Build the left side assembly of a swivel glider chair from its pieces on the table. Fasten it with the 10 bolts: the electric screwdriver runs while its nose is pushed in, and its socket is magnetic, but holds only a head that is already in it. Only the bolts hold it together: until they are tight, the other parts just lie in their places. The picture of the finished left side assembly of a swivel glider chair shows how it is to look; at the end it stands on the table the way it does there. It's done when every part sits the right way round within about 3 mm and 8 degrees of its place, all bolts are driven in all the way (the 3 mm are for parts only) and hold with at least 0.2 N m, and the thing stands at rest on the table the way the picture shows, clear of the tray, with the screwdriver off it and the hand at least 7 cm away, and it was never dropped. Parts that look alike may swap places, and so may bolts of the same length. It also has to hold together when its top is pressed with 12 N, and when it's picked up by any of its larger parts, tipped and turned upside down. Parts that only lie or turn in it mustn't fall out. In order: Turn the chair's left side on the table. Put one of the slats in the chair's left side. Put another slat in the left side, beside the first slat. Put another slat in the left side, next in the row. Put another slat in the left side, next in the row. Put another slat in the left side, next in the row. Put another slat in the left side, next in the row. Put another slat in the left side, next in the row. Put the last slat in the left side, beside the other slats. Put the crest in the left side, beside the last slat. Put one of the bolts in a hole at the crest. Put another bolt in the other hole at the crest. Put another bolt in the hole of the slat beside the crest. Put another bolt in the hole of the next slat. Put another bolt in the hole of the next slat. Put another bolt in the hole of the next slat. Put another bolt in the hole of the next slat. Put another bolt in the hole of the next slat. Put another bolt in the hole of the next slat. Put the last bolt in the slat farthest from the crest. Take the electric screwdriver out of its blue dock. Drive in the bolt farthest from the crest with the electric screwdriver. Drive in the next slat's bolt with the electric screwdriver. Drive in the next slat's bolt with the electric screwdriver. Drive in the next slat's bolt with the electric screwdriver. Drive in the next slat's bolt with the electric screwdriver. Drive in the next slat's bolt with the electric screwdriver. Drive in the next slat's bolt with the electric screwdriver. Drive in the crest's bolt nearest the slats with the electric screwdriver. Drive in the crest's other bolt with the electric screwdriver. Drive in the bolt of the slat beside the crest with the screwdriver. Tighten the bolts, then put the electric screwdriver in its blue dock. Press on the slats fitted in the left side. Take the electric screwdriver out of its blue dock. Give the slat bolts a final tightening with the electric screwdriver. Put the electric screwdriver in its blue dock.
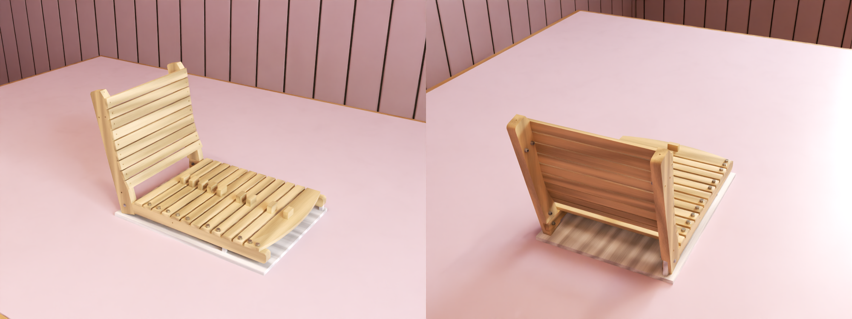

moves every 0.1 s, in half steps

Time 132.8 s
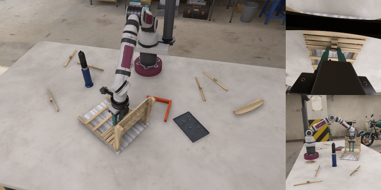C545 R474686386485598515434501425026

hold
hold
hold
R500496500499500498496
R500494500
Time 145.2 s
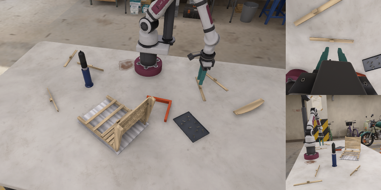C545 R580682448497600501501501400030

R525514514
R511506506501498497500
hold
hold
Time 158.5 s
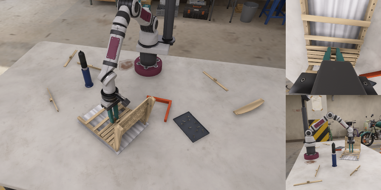C545 R470687389500600498565501576017

R500502500500500500509
hold
hold
hold
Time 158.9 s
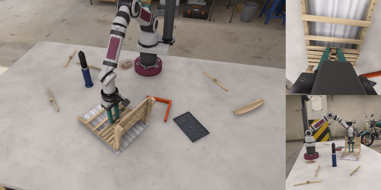C545 R470687389500600499565501576026

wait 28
R502496499
R502486499
R513470506499496498500
R530456516499490498500
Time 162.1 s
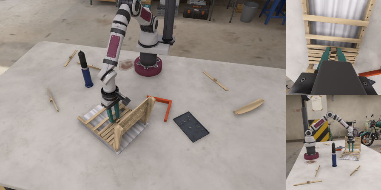C545 R471684389501600498565501576026

R552450529499484498500
R574456542501478497500
R591470553503476497504
R599482556505474496500
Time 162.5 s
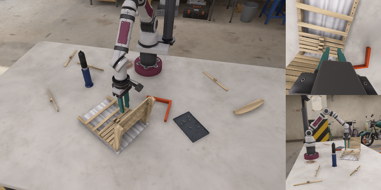C545 R485675397502600498553501585026

R600490558506474498500
R600496558506476498500
R601502557506476500500
R601504557506476500500
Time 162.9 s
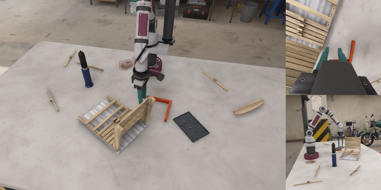C545 R505674408502600501538499592030

R603504557506474500500
R605500556506474500500
R604500554506474500500
R604500554506476498500
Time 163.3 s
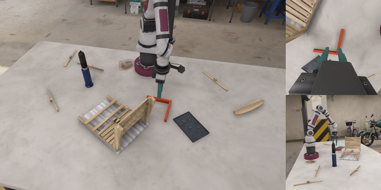C545 R526674419499600504521496598030

R602500553504476499500
R602502553504476499500
R603506555503474497500
R601508557503474497500
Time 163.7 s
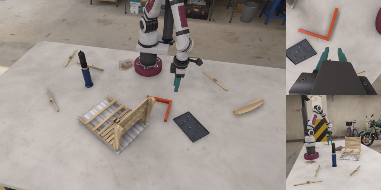C545 R546675430497600505504495600030

R602506559503476497500
R600504560502476495500
R600502560502476495500
R600502560500476496500
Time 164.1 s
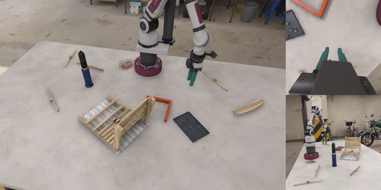C545 R566676441497600505486494599030

R601504562500476496500
R601506562500476496500
R600508560498474494500
R602512559498474494500
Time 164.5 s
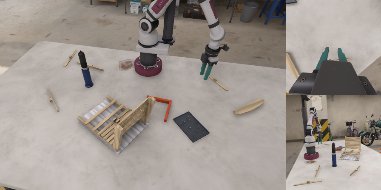C545 R586677453497600503469496595030

R597518557498474494500
R588526556498476494500
R573530545498480494500
R552528529499486496500
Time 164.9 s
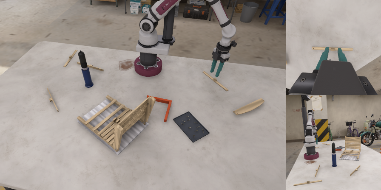C545 R604682464498600500454499589030

R529520514
R514510508
R505502502501498497500
hold
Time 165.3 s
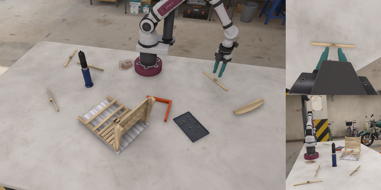C545 R608684466499600500451500587030

hold
hold
hold
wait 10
R500506500
